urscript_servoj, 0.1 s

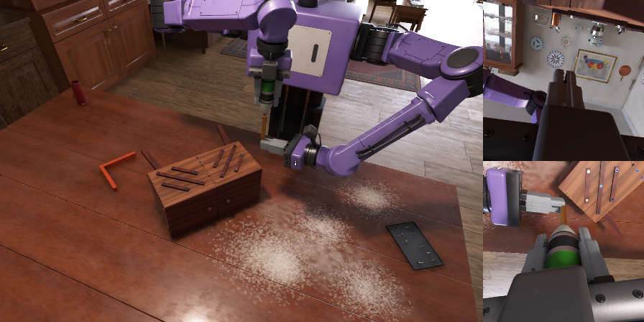R joints 107 19 98 96 -28 -127 110, 424 3 373, 0 0 -100, 26 -97 0, 37. L joints 110 41 37 109 54 -54 52, 425 14 229, -10 -98 -14, 99 -10 0, 2. Torso joints 766. Base. Camera 1066 182 785, -68 -25 -69, -38 93 3
servoj([1.8603, 0.3329, 1.7177, 1.6830, -0.4838, -2.2117, 1.9230]) # right
rq_move(156) # right
servoj([1.9245, 0.7142, 0.6507, 1.9109, 0.9381, -0.9370, 0.9081]) # left
rq_move(250) # left
set_torso([0.766])
set_base([0.000, 0.000, 0.0000])

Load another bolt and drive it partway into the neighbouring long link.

servoj([1.8504, 0.3327, 1.7135, 1.6868, -0.4962, -2.2047, 1.9196]) # right
rq_move(182) # right
servoj([1.9245, 0.7169, 0.6530, 1.9121, 0.9406, -0.9413, 0.9085]) # left
rq_move(255) # left
set_base([0.000, 0.000, -0.0001])
